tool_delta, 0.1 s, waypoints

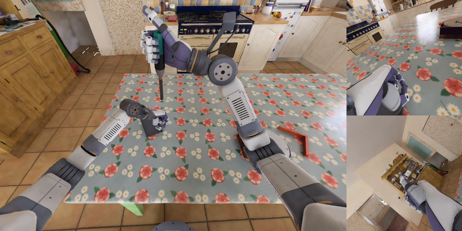R -90 111 335, -89 -15 -43, -41 -16 90, 0, tips 66 94 80, 22 40 69, 5 38 67, -12 36 64, -27 36 65. L -51 562 440, 27 94 -20, -62 1 -79, 0, tips 18 -40 105, 19 -53 107, 7 -45 63, -10 -43 56, -22 -42 51. Base. Camera 1370, 0 73 68, 100 0 0

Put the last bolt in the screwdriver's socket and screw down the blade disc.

R500501502500499501500t498501500i500501496m500502496r501502497l500501498 L502505492503512493500t501496498i501505497m500500500r500500500l500500500 B500500500
